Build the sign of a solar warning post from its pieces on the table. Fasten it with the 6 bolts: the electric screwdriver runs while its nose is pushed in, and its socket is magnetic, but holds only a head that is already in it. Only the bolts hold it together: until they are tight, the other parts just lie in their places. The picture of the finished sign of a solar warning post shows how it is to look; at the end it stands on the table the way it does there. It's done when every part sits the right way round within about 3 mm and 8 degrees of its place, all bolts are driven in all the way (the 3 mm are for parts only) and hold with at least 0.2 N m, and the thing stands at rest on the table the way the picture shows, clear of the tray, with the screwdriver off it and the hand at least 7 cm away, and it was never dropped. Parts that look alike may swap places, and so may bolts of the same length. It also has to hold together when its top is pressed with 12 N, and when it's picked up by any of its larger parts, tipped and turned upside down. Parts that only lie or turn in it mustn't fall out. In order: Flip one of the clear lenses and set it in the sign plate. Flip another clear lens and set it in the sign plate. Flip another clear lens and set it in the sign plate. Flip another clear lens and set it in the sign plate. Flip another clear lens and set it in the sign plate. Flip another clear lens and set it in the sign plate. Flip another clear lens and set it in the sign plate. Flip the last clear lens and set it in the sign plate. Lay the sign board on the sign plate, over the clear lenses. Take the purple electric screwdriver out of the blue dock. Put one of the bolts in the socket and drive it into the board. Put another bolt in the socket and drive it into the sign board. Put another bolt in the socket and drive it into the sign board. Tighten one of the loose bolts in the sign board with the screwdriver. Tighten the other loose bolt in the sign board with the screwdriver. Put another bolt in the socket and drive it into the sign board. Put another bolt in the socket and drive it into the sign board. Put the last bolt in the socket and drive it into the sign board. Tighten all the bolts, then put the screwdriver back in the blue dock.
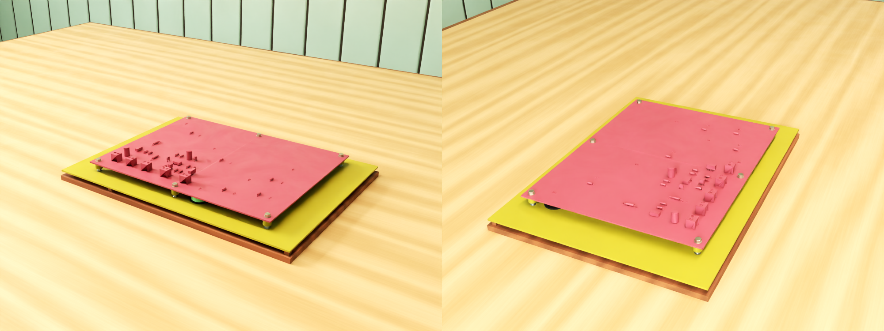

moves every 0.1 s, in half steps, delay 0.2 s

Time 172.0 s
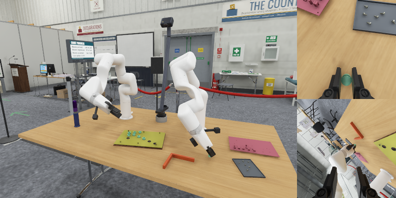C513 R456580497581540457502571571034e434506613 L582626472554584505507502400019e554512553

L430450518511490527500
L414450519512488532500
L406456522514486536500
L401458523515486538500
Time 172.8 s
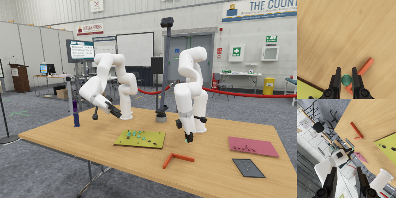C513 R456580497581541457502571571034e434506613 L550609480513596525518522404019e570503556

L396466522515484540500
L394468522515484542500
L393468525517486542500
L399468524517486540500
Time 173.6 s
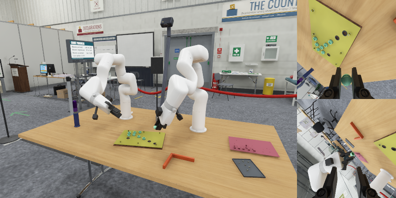C513 R456580497581541457502571571034e434506613 L508595489457580541515551415019e571503555

L394460522517486540500
L400460521517486538500
L404462521515486538500e482508501
L416468519514488534500
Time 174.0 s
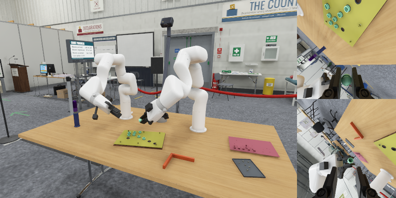C513 R456580497581541457502571571034e434506613 L487586494434561544507563423019e569504554

L428474517513490528500
L449480509507492519500
L465488506504494513500
L482494503503496508500
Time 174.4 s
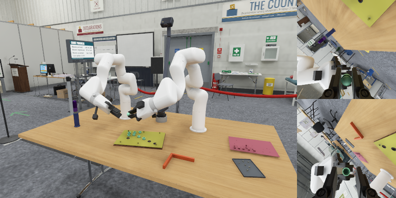C513 R456580497581541457502571571034e434506613 L472580497421543543499570429019e566505554

hold
hold
L500502500
hold
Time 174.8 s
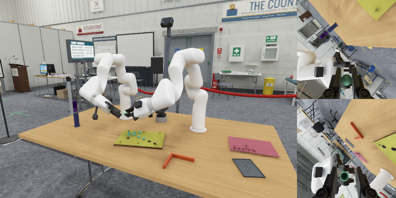C513 R456580497581541457502571571034e434506613 L470580497419540543498571430019e565505554

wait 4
R502500500
R506500499
R514500498
R520498497
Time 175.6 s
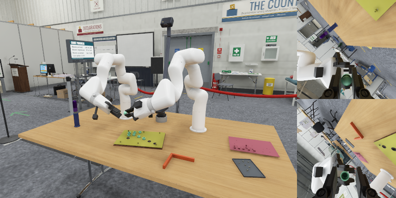C513 R456580497581541457502571571034e434506613 L470580497419540543498571430019e565505554

R520498497
R517498495
R516500497
R516498497
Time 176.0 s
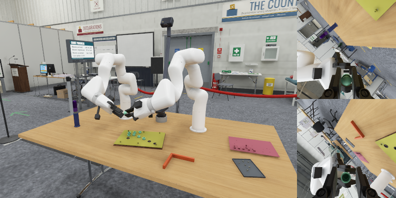C513 R460580496581541457502571571034e435506613 L470580497419540543498571430019e565505554

hold
hold
R500500498500500500476
hold
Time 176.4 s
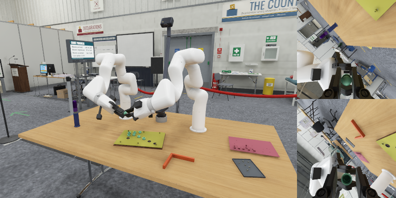C513 R462580496581541457502571571034e436505613 L470580497419540543498571430019e565505554

hold
hold
hold
hold
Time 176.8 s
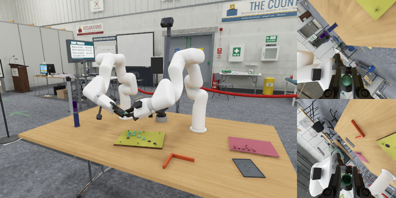C513 R462580496581541457502571571019e436506613 L470580497419540543498571430019e565505554

hold
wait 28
L500500502500500500514
hold
hold
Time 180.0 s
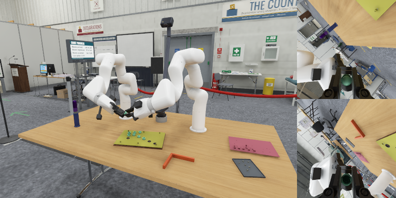C513 R462580496581541457502571571018e436506613 L470580497419540542498571430019e565505554

hold
hold
hold
hold
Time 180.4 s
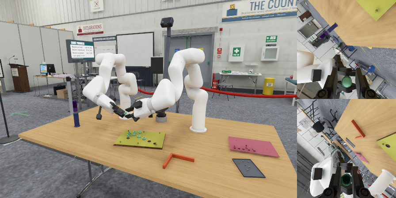C513 R462580496581540457502571571018e436506613 L470580497419540543498571430033e565505554

hold
R500500502
R498502502 L504500499
R493502505502500502500 L512500500500500500479
R494512511509498503500 L527504493498500498500
R498522521513494506500 L540510485496498499500
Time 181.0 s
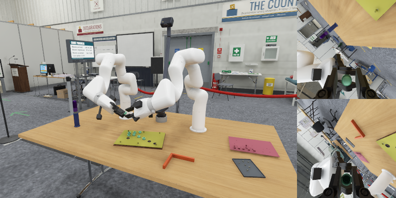C513 R461580496581541458501570571018e436505613 L472580497419540543498571429033e566505554

R510540533522492512500 L557518476491498497500
R516554544529490517500 L568524472489498494500
R524568557539488524500 L579528462486498492500
R525576565544488529500 L584538457484498491500
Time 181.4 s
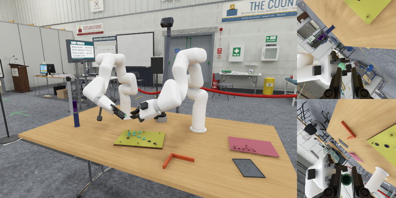C513 R463589504578555471491556582018e437505613 L484584492419545538502566425012e570503554

R526576571547488537500 L586542459482498489500
R524576579546488545500 L591538454480498489500
R512570579543492551500 L594538457482498489500
R501560577540494558500 L593540464482500487500e508498499
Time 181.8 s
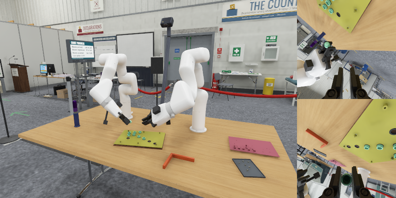C513 R468603517565576495476527593018e441505613 L500591484422554531506557418012e574502553

R492548572534496567500 L597538465482500487500
R485534564525496575500 L600536466482500487500
R476522549514496579500 L603536472483502487500
R472518535502496579500 L601530474481502485500
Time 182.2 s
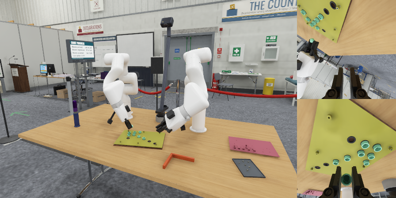C513 R465614533520596518469489595018e447504615 L522600476428565522512544411012e576502552

R476518516487496577500 L600524481481504485500
R486520498473492576500 L607518484481504485500
R496526487465490567500 L610516489483506485500
R502530479463488553500 L604512492485506484500
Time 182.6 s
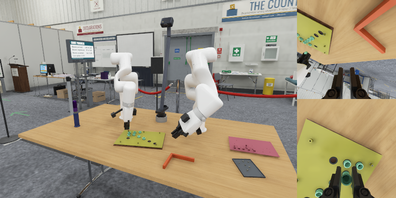C513 R461617536475596510474483595018e453503617 L541604473434574516513532406012e581501553

R509534480466488538500 L611510495485508482500
R513528483474490525500 L607504498483508483500
R510522486482494515500 L610502501485510482500
R505518493491496508500 L611502507484510480500
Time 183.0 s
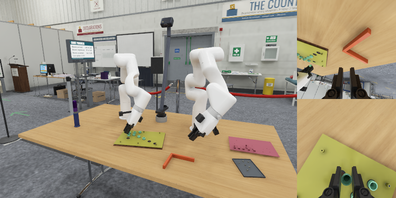C513 R463624531447584485469498595018e459505615 L566606472445583509510518402012e589499556

R500510498496498503500 L606502512486512480500
L610502515486512480500
R500504502 L607500518486514480500e557500539
L611500521488514480500
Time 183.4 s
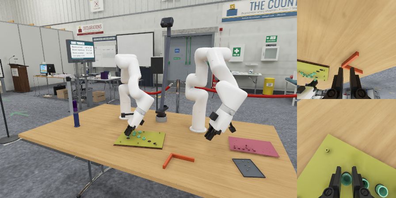C513 R463626531446582482468500595018e461506613 L585606474455589505505508400012e599498562

L604504527490514479500
L599508530490516479500
L599514534490516479500e531506539
L596520536492518479500
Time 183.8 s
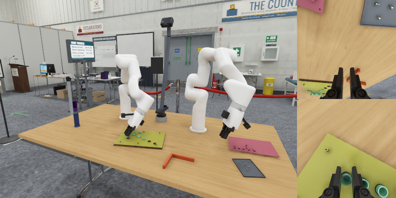C513 R463626531446582482468500595018e461506613 L607607479468595502496500400012e609498571

L592526539494518479500
L593532543496520478500
L593536547496520478500
L588538550496520478500
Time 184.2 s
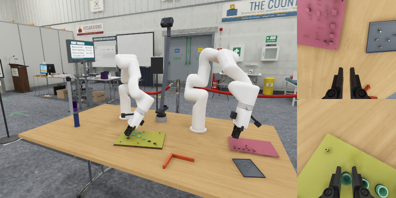C513 R463626531446582482468500595018e461506613 L627612488482598500482497402012e612499576

L577534546499518480500
L564528542499516482500e499500506
L546518529500512486500
L532512523501508492500
